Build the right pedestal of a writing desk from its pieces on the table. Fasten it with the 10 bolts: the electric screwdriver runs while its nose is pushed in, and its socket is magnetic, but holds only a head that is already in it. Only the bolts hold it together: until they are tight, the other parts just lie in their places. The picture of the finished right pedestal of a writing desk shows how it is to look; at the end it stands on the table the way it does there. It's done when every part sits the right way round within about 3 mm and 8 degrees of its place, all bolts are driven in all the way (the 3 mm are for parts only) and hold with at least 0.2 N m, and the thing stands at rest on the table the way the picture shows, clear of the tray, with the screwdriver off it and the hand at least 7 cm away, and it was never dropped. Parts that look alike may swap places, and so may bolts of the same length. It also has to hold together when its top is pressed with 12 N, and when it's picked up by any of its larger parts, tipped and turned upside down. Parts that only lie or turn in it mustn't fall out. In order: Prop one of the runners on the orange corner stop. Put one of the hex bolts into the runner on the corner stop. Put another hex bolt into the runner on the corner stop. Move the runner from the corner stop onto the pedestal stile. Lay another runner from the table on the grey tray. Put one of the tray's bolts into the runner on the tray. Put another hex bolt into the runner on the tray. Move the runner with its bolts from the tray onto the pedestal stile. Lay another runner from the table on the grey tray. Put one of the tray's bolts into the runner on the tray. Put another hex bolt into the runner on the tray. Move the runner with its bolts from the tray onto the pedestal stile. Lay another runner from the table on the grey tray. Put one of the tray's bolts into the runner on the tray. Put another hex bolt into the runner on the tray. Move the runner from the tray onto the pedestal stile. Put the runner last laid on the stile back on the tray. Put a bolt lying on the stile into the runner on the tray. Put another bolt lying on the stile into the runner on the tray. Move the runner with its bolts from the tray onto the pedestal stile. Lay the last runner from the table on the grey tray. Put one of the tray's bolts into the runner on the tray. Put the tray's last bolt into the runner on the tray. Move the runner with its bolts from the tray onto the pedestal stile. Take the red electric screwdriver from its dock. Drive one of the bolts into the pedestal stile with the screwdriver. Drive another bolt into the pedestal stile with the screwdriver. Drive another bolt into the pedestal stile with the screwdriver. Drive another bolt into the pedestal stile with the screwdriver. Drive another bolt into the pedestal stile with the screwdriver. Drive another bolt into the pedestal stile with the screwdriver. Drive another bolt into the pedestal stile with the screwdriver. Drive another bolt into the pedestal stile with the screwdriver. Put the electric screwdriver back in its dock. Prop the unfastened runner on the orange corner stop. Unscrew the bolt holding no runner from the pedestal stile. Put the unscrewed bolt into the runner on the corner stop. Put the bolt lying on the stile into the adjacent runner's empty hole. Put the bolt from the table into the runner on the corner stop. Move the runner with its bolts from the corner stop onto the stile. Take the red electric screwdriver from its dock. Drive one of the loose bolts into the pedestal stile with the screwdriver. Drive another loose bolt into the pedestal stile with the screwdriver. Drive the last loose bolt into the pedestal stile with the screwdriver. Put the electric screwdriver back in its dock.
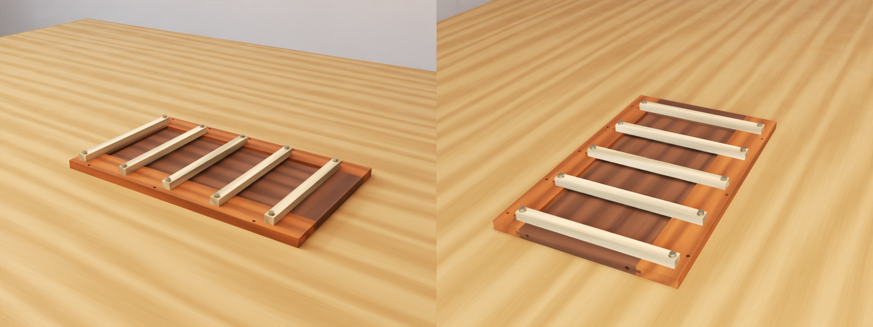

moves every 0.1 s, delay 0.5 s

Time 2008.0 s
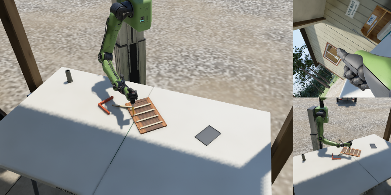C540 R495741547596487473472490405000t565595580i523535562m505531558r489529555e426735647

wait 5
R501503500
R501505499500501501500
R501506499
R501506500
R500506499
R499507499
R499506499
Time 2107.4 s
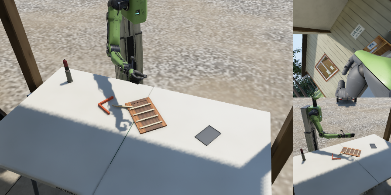C540 R496710545586501449452469418007t518531607i518563608m506543574r490540566e438727656

hold
hold
hold
hold
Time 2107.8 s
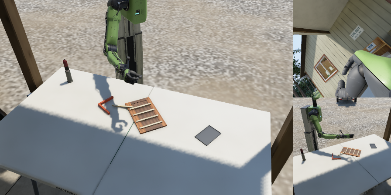C540 R493710544586501448451468419007t518531607i518563608m506543574r490540566e436726656

R499501501500500501500
R497506502501501503500
R495513504502501506500
R492520507503502510500
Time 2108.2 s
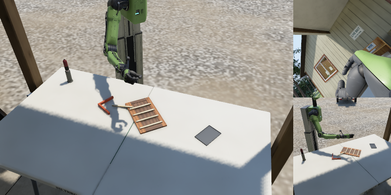C540 R493710544586501448451469419007t518531607i518563608m506543574r490540566e436726656

R490526509504503513500
R488530510504503515500
R488531510505503516500
R488531511506503516500
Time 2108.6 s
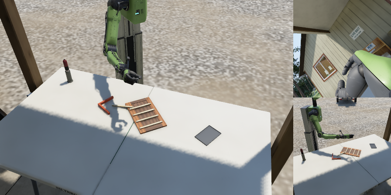C540 R492713545585506447452467419007t518531607i518563608m506543574r490540566e434727657

R487530512507503516500
R487530512507503516500
R488530512507503515500
R490530511508503515500
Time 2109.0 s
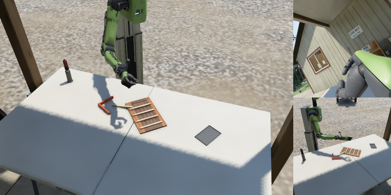C540 R486727549579527445456463419007t518531607i518563608m506543574r490540566e429729662

R490530511509503515500
R490530511509502515500
R490530512510502515500
R489530513511502514500
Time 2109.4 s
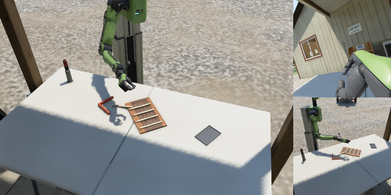C540 R480741554567550446461461416007t518531607i518563608m506543574r490540566e424730667

R488529512511502513500
R488528512511502513500
R488527511512502513500
R489527512513502513500
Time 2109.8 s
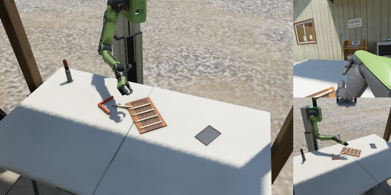C540 R475755559552571452466465413007t518531607i518563608m506543574r490540566e424732670

R489527512513501512500
R489526512513501512500
R489526513513500511500
R489525514512500510500
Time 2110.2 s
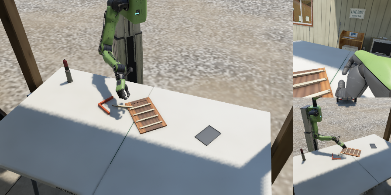C540 R469768564535587464470474408007t518531607i518563608m506543574r490540566e425733671

R489523513511500509500
R491517509509500507500
R494511505506500504500
R497505502
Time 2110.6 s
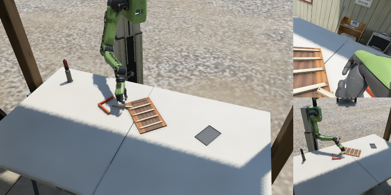C540 R463781571518597482472487405007t518531607i518563608m506543574r490540566e428733670

hold
hold
hold
hold
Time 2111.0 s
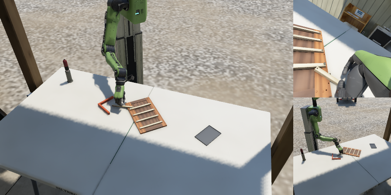C540 R459789575508600495473497404007t518531607i518563608m506543574r490540566e430733669

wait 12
R500503500
R499509500501499500500
R499514499
R500513499
R500509500
R500504500500500500500
